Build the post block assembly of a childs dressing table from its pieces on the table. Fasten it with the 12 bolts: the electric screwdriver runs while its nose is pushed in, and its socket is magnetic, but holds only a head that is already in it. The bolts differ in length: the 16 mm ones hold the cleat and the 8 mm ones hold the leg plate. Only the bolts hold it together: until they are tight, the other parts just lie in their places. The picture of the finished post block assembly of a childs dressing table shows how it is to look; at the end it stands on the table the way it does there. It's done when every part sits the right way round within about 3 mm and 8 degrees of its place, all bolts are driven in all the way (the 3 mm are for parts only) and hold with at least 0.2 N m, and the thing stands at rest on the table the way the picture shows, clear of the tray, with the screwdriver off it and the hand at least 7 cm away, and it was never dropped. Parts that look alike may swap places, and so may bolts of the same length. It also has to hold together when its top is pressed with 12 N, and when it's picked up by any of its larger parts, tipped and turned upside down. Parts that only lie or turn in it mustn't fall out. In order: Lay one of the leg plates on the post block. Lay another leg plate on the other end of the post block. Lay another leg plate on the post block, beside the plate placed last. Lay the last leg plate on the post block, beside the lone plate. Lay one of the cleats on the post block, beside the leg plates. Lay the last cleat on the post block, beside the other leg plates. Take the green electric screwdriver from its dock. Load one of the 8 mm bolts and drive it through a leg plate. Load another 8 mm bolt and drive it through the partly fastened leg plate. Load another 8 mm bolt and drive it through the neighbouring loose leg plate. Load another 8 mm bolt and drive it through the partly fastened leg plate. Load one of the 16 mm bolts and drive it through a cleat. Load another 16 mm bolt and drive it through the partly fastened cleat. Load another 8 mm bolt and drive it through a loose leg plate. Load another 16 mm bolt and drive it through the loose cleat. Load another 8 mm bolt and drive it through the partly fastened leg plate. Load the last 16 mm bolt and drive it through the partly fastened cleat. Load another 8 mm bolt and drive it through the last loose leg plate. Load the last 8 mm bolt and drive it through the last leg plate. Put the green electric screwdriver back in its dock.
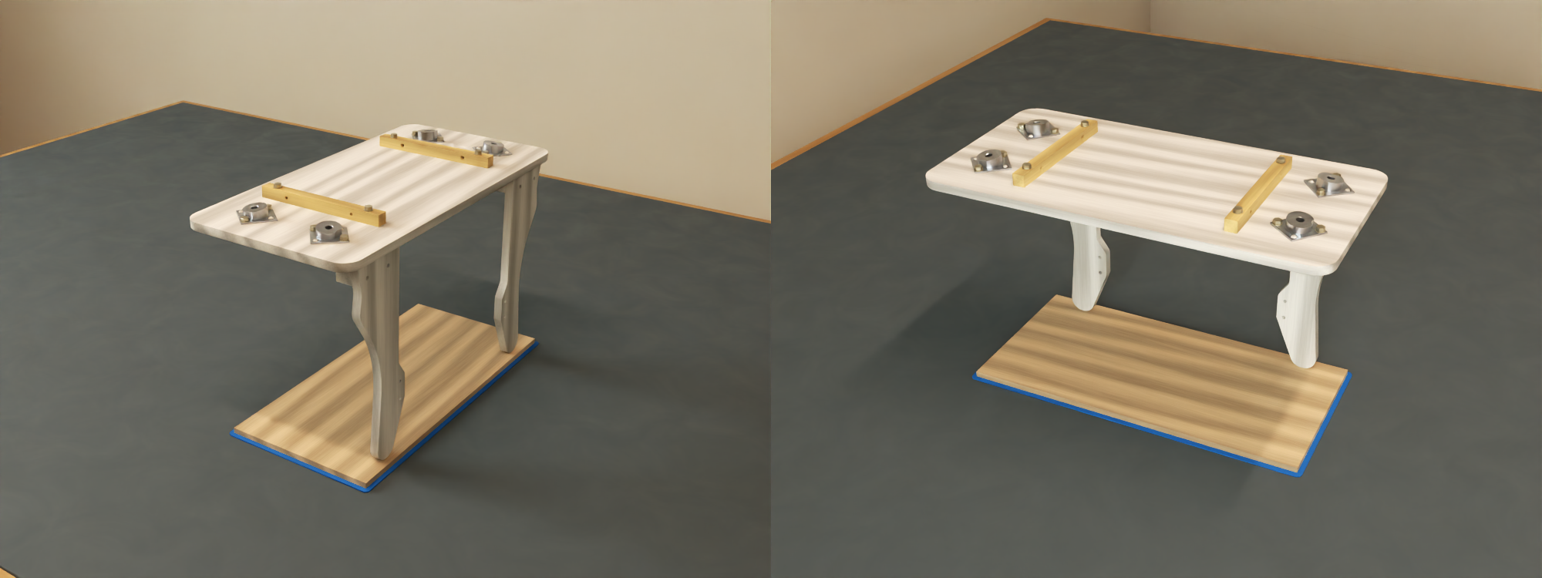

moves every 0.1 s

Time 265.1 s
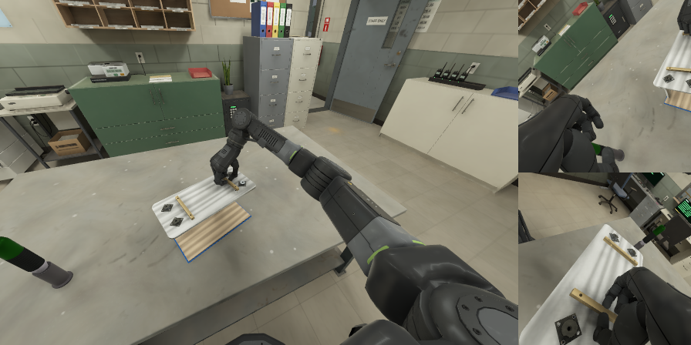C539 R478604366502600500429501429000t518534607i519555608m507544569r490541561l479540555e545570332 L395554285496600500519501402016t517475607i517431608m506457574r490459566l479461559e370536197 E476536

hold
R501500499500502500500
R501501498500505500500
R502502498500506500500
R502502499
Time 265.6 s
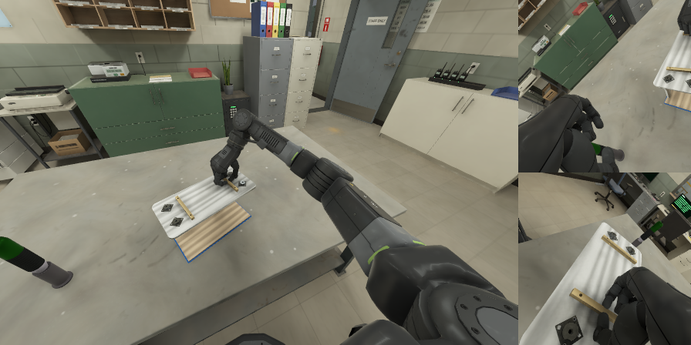C539 R478604365502600500426502433000t518534607i519555608m507544569r490541561l479540555e547572332 L395554285496600500519501402016t517475607i517431608m506457574r490459566l479461559e370536197 E476536

hold
R501500499
R501500499
R501501499
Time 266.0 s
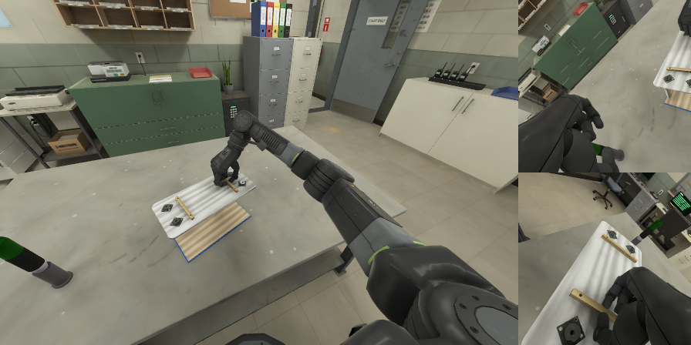C539 R478605365502600500425501434000t518534607i519555608m507544569r490541561l479540555e548572332 L395554285496600500519501402016t517475607i517431608m506457574r490459566l479461559e370536197 E476536

hold
R501501500
R501499500
hold
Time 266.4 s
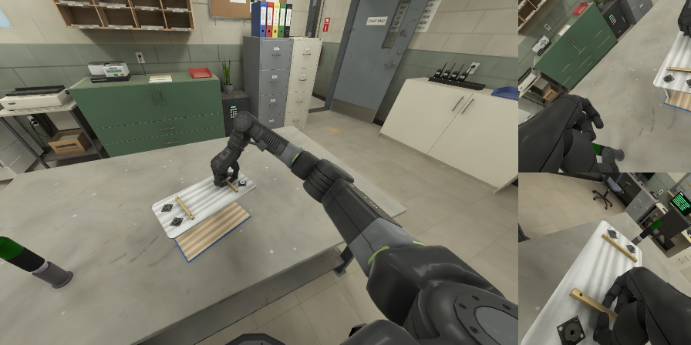C539 R478605365502600500425501434000t518534606i519555607m507544569r490541561l479540555e547572332 L395554285496600500519501402016t517475607i517431608m506457574r490459566l479461559e370536197 E476536

hold
hold
hold
hold
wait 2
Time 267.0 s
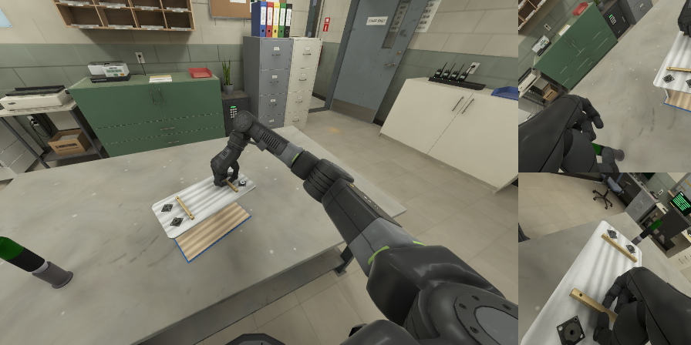C539 R478605365502600500425501434000t518534606i519555608m507544569r490541561l479540555e547572332 L395554285496600500519501402016t517475607i517431608m506457574r490459566l479461559e370536197 E476536

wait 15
R501498499500498500500
R501497499500496500500
R501498499
R501500500
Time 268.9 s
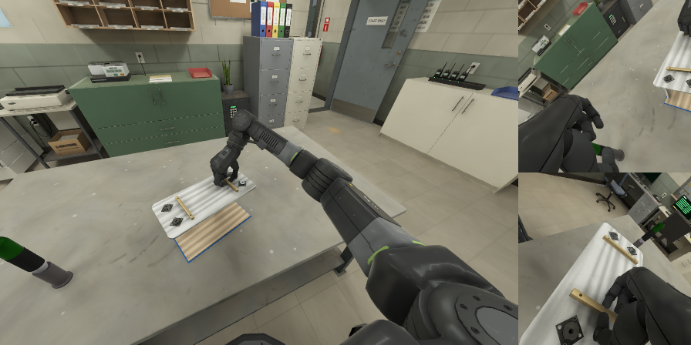C539 R478605365502600500428501431000t518534606i519555608m507544569r490541561l479540555e546572332 L395554285496600500519501402016t517475607i517431608m506457574r490459566l479461559e370536197 E476536

hold
hold
R502500499
R501501499
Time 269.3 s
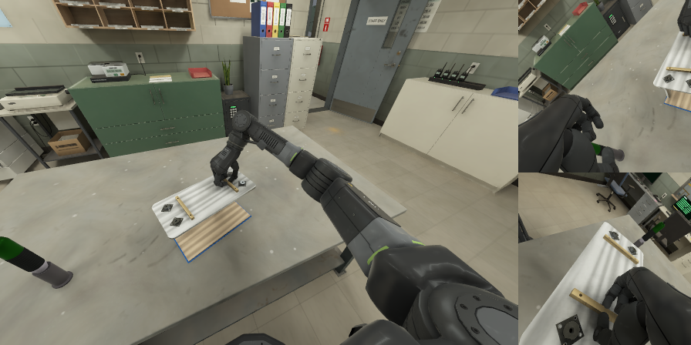C539 R478605365502600500428502431000t518534606i519555608m507544569r490541561l479540555e546572332 L395554285496600500519501402016t517475607i517431608m506457574r490459566l479461559e370536197 E476536

hold
R501500500
R501500500
R501501499
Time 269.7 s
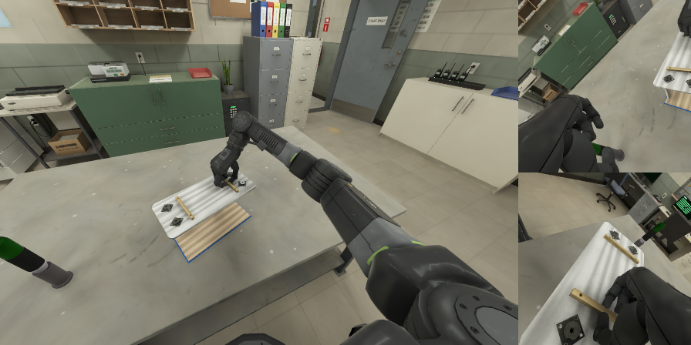C539 R478606365502600500428501431000t518534606i519555608m507544569r490541561l479540555e546572332 L395554285496600500519501402016t517475607i517431608m506457574r490459566l479461559e370536197 E476536

hold
R501499500
hold
hold
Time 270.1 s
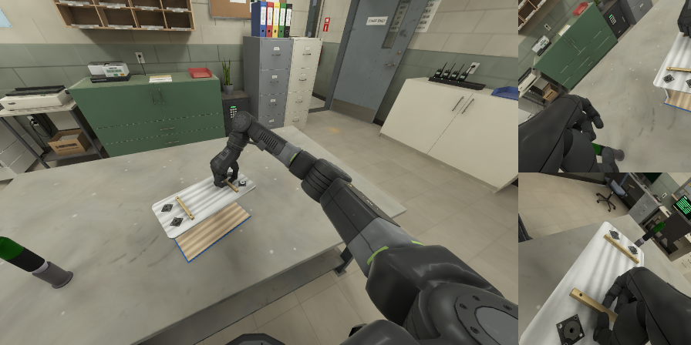C539 R478606365502600500428501431000t518534606i519555607m507544569r490541561l479540555e546572332 L395554285496600500519501402016t517475607i517431608m506457574r490459566l479461559e370536197 E476536

hold
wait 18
R502499499
Rt500501500i500499500
Rt500499500i500501500
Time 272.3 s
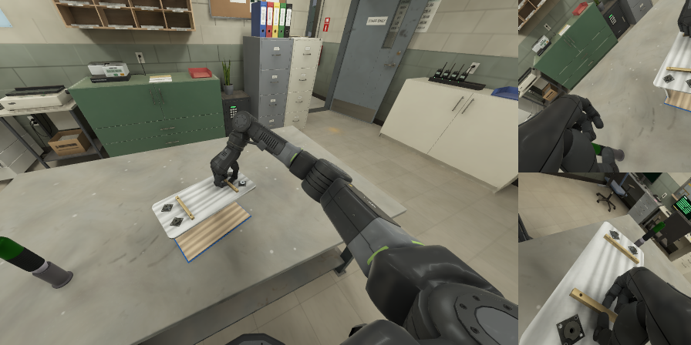C539 R478606365502600500428502431000t518534607i519555608m507544569r490541561l479540555e546572332 L395554285496600500519501402016t517475607i517431608m506457574r490459566l479461559e370536197 E476536

Rt500498500
Rt500498500i500502500
hold
Rt500501500i499503500m500500502r500500501l500499501
R501498500t500502500m500500503r500499503l500499503
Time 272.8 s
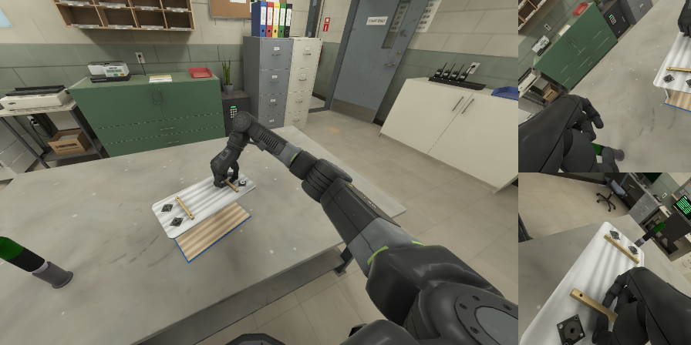C539 R478606365502600500428502431003t518532607i519558608m507544569r490541561l479540556e546572332 L395554285496600500519501402016t517475607i517430608m506457574r490459566l479461559e370536197 E476536

R501496500m500500504r500499504
R501494499i500501500l500500502
R501494499t500498500i500503500
R501494499t500494501i499507500m500500501r500500501l500500501
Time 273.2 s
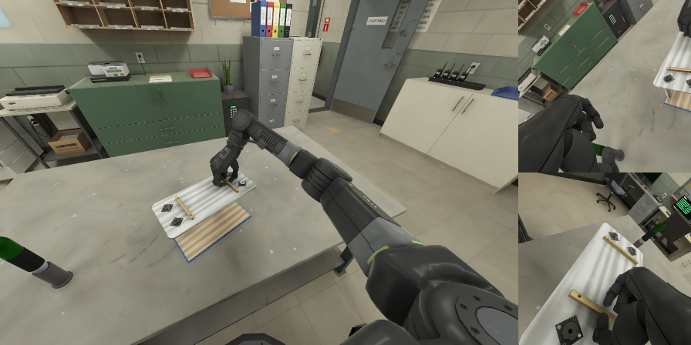C539 R478604365502600500428502431003t518533607i518560608m507544573r490540565l479539559e546571332 L395554285496600500519501402016t517475607i517430608m506457574r490459566l479461559e370536197 E476536

R501494500t500498500i500503500
R501490499t499496500i499504500
R502487499m500500501
R501485499t500497500
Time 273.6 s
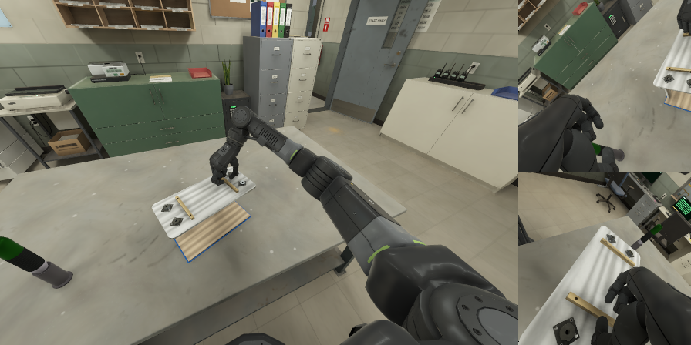C539 R478601365502600500428502431011t517528607i517566608m507544574r490540566l479539559e546570333 L395554285496600500519501402016t517475607i517430608m506457574r490459566l479461559e370536196 E476536

R501487500
R501491499
hold
hold
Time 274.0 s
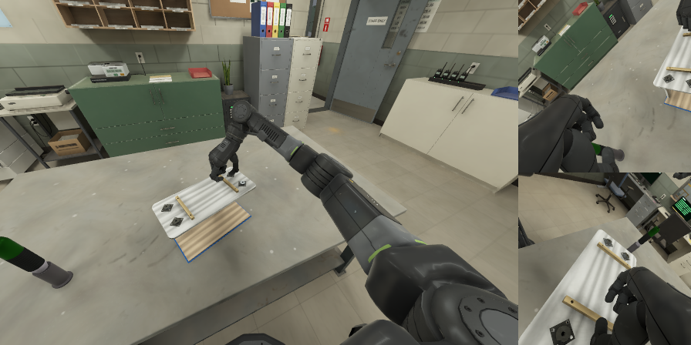C539 R478598365502600500428501431013t517527607i517567608m507544574r490540566l479539559e545568333 L395554285496600500519501402016t517475607i517430608m506457574r490459566l479461559e370536197 E476536

hold
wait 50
R503497499500502500500
R507494498500505500500
R515489496500511500500
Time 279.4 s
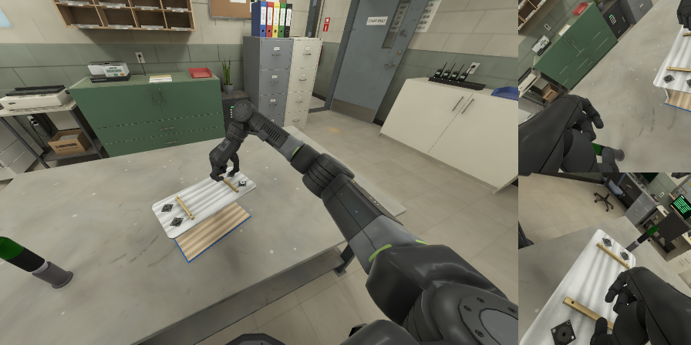C539 R479597365502600500426502433013t517527607i517567608m507544574r490540566l479539559e547569333 L395554285496600500519501402016t517475607i517430608m506457574r490459566l479461559e370536196 E476536

R523484493500518501500
R531478490500525501500
R535474488500529500500
R536473488500530500500
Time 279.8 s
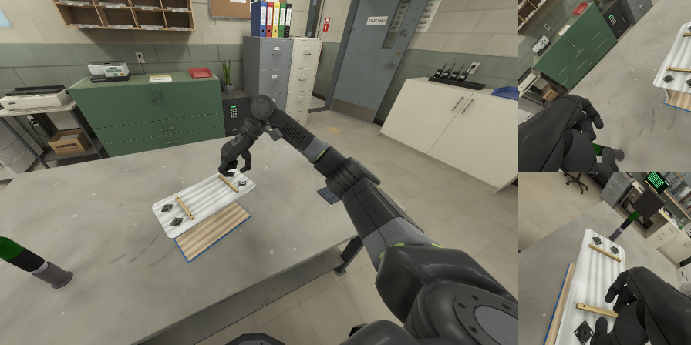C539 R490589360502600500409502459013t517527607i517567608m507544574r490540566l479539559e565571331 L395554285496600500519501402016t517475607i517430608m506457574r490459566l479461559e370536196 E476536

R536473488500530500500e552492488
R536473488499530500500
R537472488499530501500
R537473488499530501500
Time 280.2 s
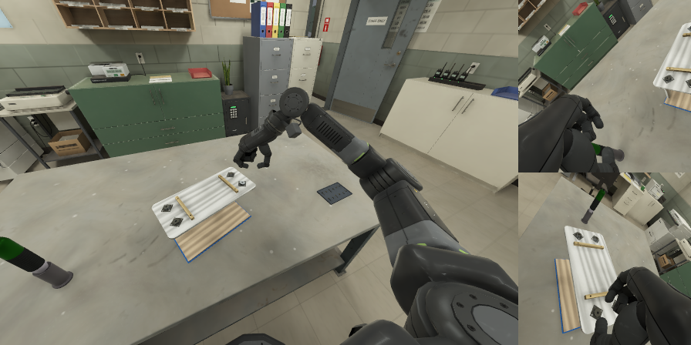C539 R504579355501600500400501498013t517527607i517567608m507544574r490540566l479539559e584567326 L395555285496600500519501402016t517475607i517430608m506457574r490459566l479461559e370536197 E476536

R537473488500530500500
R536472488500531500500
R536473487499531500500
R535473487499530500500
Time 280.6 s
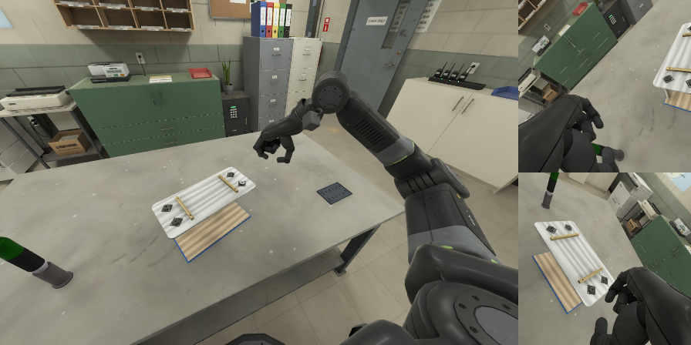C539 R517569349500600499408500539013t517527607i517567608m507544574r490540566l479539559e599561319 L395554285496600500519501402016t517475607i517430608m506457574r490459566l479461559e370536197 E476536

R535473488499530499500
R534473488500530500500
R533476489500528500500
R528479491500524500500
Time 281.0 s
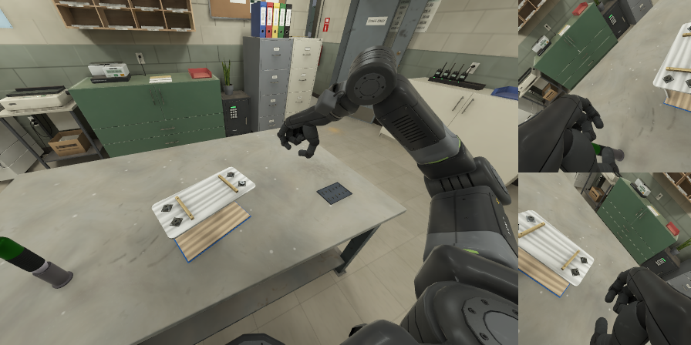C539 R530559343499600499431500572013t517527607i517567608m507544574r490540566l479539559e607555313 L395554285496600500519501402016t517475607i517430608m506457574r490459566l479461559e370536197 E476536

R520484493499518499500
R512490496499511499500
hold
hold
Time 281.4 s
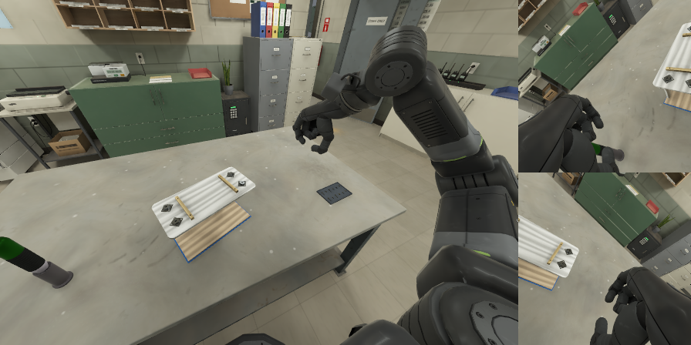C539 R535554341499600499444501583013t517527607i517567608m507544574r490540566l479539559e608553312 L395554285496600500519501402016t517475607i517430608m506457574r490459566l479461559e370536197 E476536

R500499500
hold
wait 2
L501500501
L503501503501502499500
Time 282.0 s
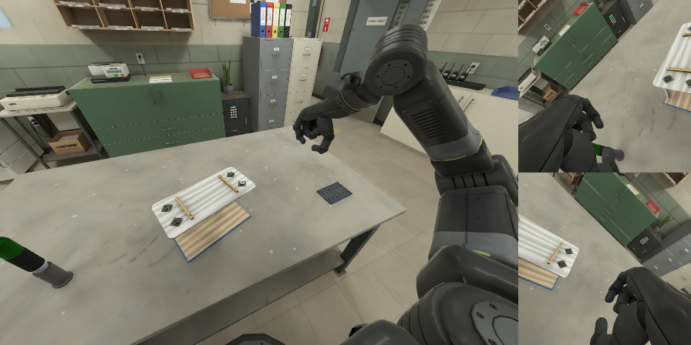C539 R535554341500600498444501583013t517527607i517567608m507544574r490540566l479539559e608553312 L395554286496600500519501402016t517475607i517430608m506457574r490459566l479461559e370536197 E476536

L507502506502504497500
L511503509503505495500
L516504512505507493500
L520505515506508491500
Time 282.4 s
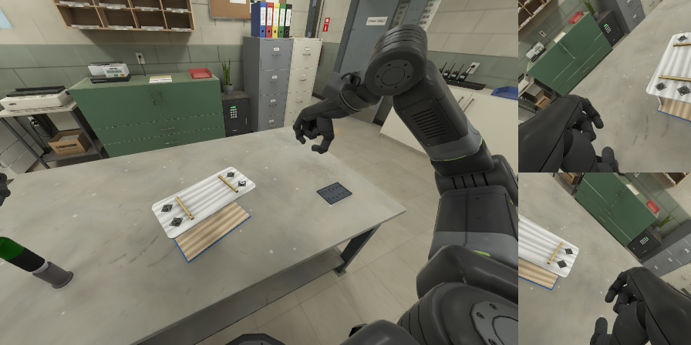C539 R535554341500600498444501583013t517527607i517567608m507544574r490540566l479539559e608553312 L399556289501600504513504401016t517475607i517430608m506457574r490459566l479461559e369537198 E476536

L524505517507510490500e498510507
Re502498498 L527504519509511488500
L530503521510511485500e497513508
Re504495496 L532499521512510483500
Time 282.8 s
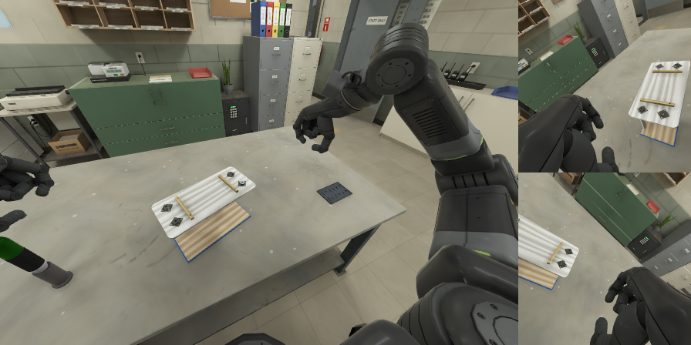C539 R535554341500600499444501583013t517527607i517567608m507544574r490540566l479539559e608553312 L411557297518597514500514401016t517475607i517430608m506457574r490459566l479461559e369540200 E476536

R500502499500500500500 L533500520513510481500e497519509
Re502497498 L533493520515509479500
L530493520516508477500e497522507
Re501498499 L526486519517506475500
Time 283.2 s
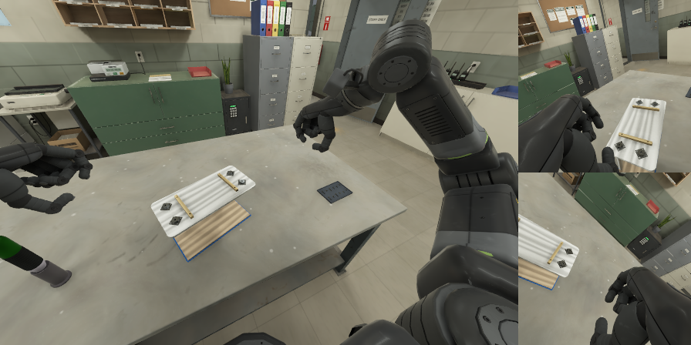C539 R535553340500600499444501583013t517527607i517567608m507544574r490540566l479539559e609551311 L425554305546585527494533406016t517475607i517430608m506457574r490459566l479461559e368545203 E476536

L521485518517503474500e499523505
Re502497498 L514480518518500472500
L505483516518496471500
L495483516518493471500
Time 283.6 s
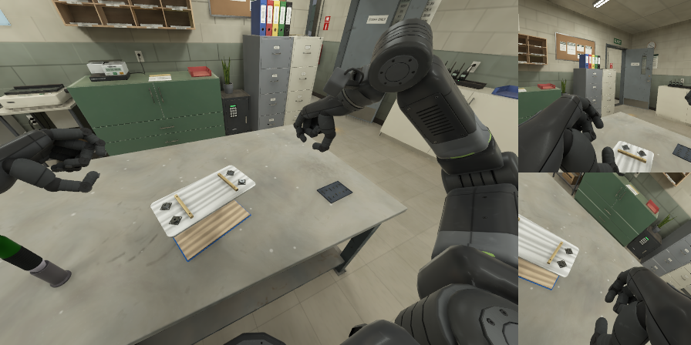C539 R535553340500600499444501583013t517527607i517567608m507544574r490540566l479539559e609550310 L432547313572555542508553416016t517475607i517430608m506457574r490459566l479461559e367554205 E476536

L484481515517489470500
L474487514515485471500e503525497
Re500500499 L464493511514482471500e505526495
L454500508512478472500e505526494
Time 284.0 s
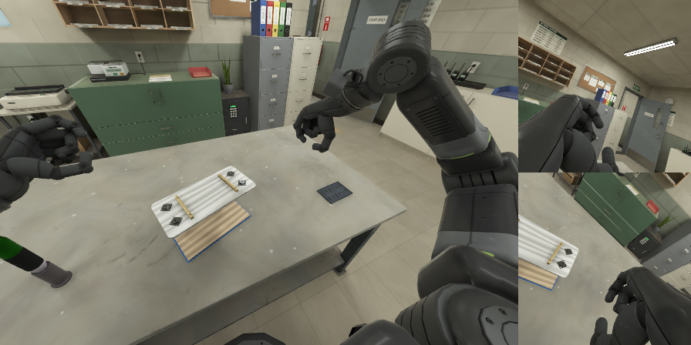C539 R535554340499600499444501583013t517527607i517567608m507544574r490540566l479539559e609552310 L424541320576515564545560433016t517475607i517430608m506457574r490459566l479461559e368565204 E476536

L447509504510476473500e505526493
L442517501507473474500e505525492
L438523495505471476500e506523490
L438531489503470478500
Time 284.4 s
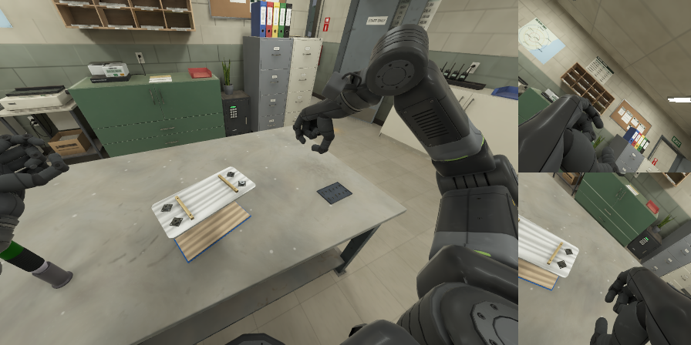C539 R535554340499600499444501583013t517527607i517567608m507544574r490540566l479539559e608553311 L401545322549484586582543462016t517475607i517430608m506457574r490459566l479461559e370574201 E476536

L439538483500470480500e507520488
L443542478498470482500e508520487
L447545473496470484500
L452545469495471486500e508515488
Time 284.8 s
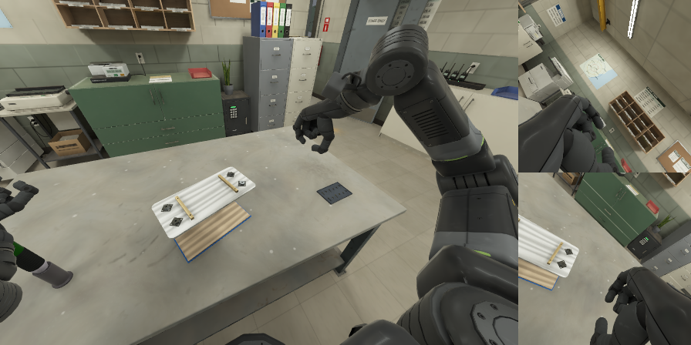C539 R535554340499600499444501583013t517527607i517567608m507544574r490540566l479539559e608553311 L377561315506479598598520498016t517475607i517430608m506457574r490459566l479461559e373581196 E476536

L458545466494473487500
L465543465493475489500e507514488
L471540465493477490500
L476535467493480492500e507511490
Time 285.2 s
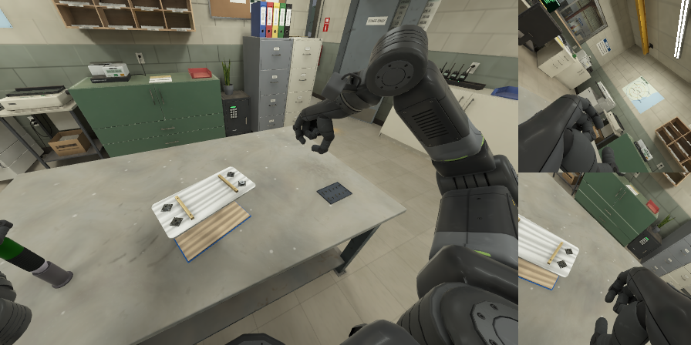C539 R535554340500600499444501583013t517527607i517567608m507544574r490540566l479539559e608553311 L360578301470490595595507531016t517475607i517430608m506457574r490459566l479461559e375585191 E476536

L481529469493483493500
L486525472494485494500
L490520477495488496500
L493514484496491497500e504507497
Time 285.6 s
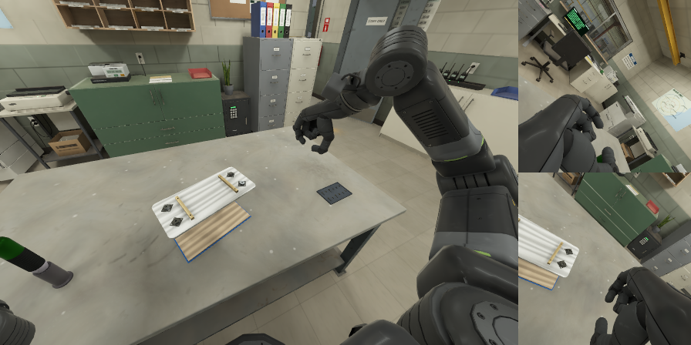C539 R535554340500600499444501583013t517527607i517567608m507544574r490540566l479539559e608553311 L353590290451500587587503549016t517475607i517430608m506457574r490459566l479461559e377587187 E476536

L496509490497494498500
L498504495
hold
hold
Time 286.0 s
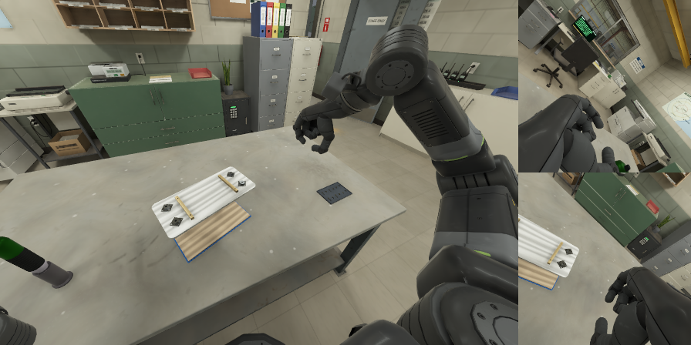C539 R535554340500600499444501583013t517527607i517567608m507544574r490540566l479539559e608553311 L351592287446504584584502554016t517475607i517430608m506457574r490459566l479461559e378588186 E476536

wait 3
Le503507499
Re501498499 L501499501e510517497
Le517527495
Le521531495
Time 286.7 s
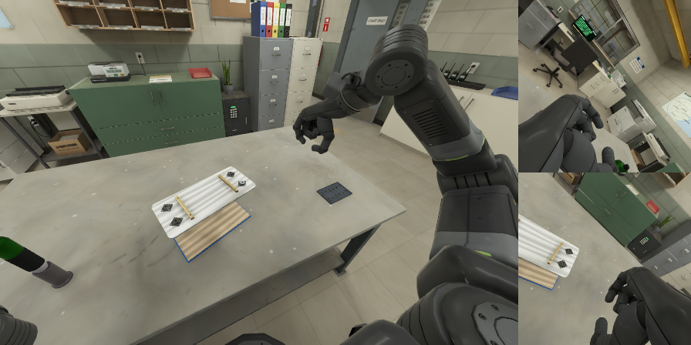C539 R535554340500600499444501583013t517527607i517567608m507544574r490540566l479539559e609552311 L352592287446504584584502554016t517475607i517430608m506457574r490459566l479461559e381593185 E476536

Le524534496
Le527535498
Le530535501
Le533535503
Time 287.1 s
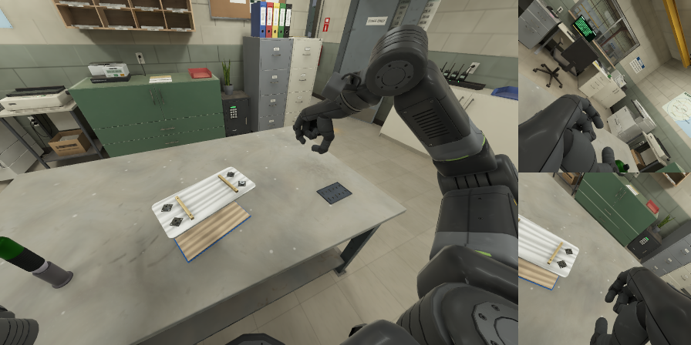C539 R535554340500600499444501583013t517527607i517567608m507544574r490540566l479539559e608552311 L352592287446504584584503554016t517475607i517430608m506457574r490459566l479461559e391607185 E476536

Le535535506
Le533531508
hold
L499499500
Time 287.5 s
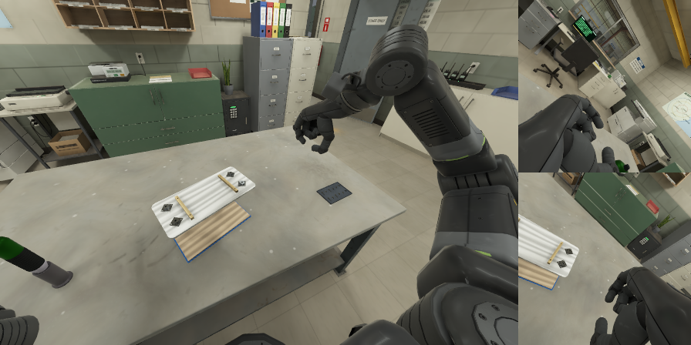C539 R535554340500600499444501583013t517527607i517567608m507544574r490540566l479539559e608552311 L352592287446504584584503554016t517475607i517430608m506457574r490459566l479461559e402618187 E476536

hold
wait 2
L500500500
hold
L500498500501500500500
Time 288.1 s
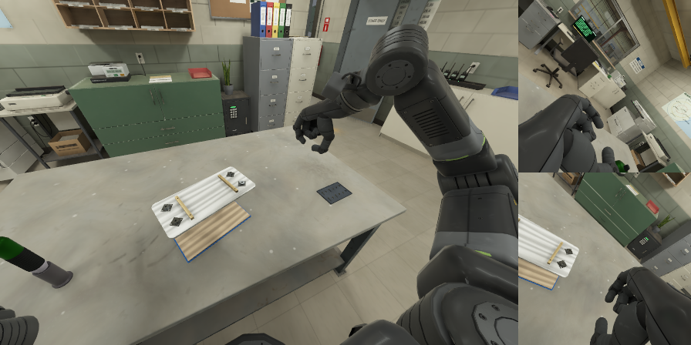C539 R535554340500600499444501583013t517527607i517567608m507544574r490540566l479539559e608552311 L351592287446504584584503554016t517475607i517430608m506457574r490459566l479461559e402618187 E476536

L500495500502500502500
L499491500504500503500
L499487500507500505500
L500482500509501507500
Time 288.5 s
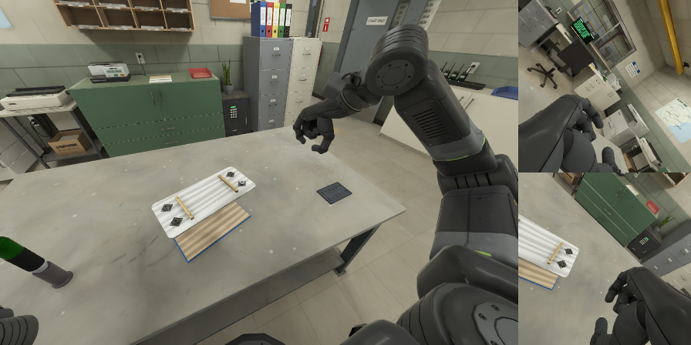C539 R535554340500600499444501583013t517527607i517567608m507544574r490540566l479539559e608552311 L351588287446495584584503554016t517475607i517430608m506457574r490459566l479461559e403618187 E476536

L501477500511501509500
L502474500513502511500
L505471500514504512500
L508469501514506514500
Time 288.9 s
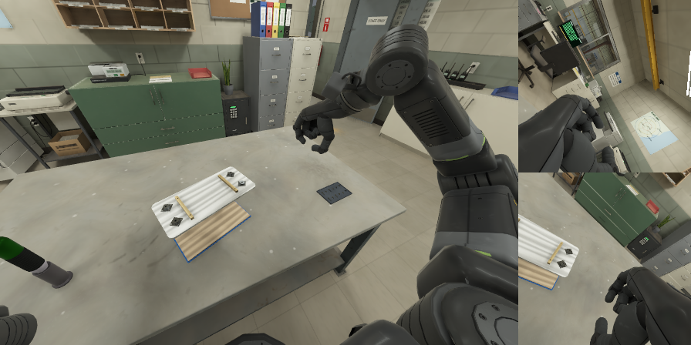C539 R535554340500600499444501583013t517527607i517567608m507544574r490540566l479539559e608552311 L353578287451476584585506552016t517475607i517430608m506457574r490459566l479461559e404619188 E476536

L511468501515507515500
L514468502515508516500e504503504
L519469503514511517500e505504504
L522472505512513518500e504504504
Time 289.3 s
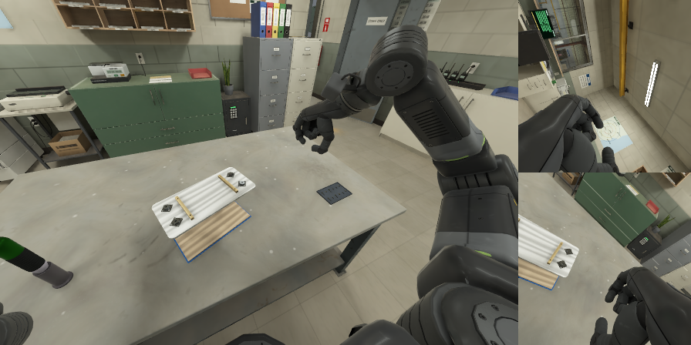C539 R535555340500600499444501583013t517527607i517567608m507544574r490540566l479539559e608552311 L360563288471448581589517542016t517475607i517430608m506457574r490459566l479461559e405620190 E476536

L525476507509514518500e503503504
L527480510506516518500e503503504
L529485513503517517500e503503505
L528492516500517515500e502503505
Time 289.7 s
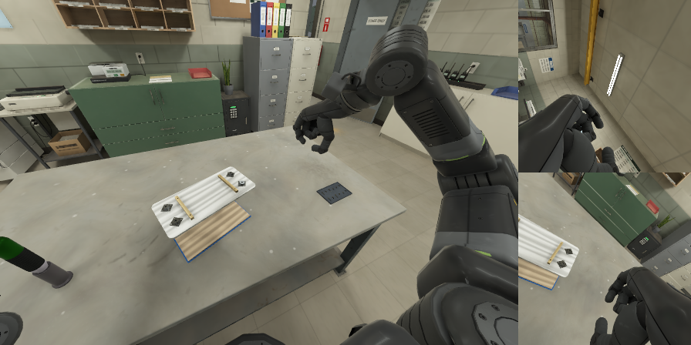C539 R535554340500600499444501583013t517527607i517567608m507544574r490540566l479539559e608552311 L373556292502439579590536525016t517475607i517430608m506457574r490459566l479461559e406621191 E476536

L527496519497517514500e502503506
L524501522492515513500e503503507
L519504525488512511500e505504509
L512508527485507510500e505505512
